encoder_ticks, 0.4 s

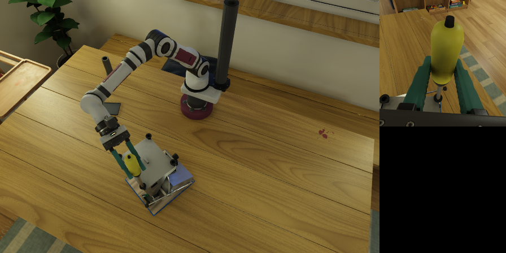R joints 19 35 72 39 87 54, 551 36 350, 42 77 -48, 88 -48 -1, 33. Camera 768 315 1054, -51 -23 -83, -41 91 -1
2260,2446,2868,2490,3039,2662,33

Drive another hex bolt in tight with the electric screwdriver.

2261,2447,2877,2494,3034,2653,0
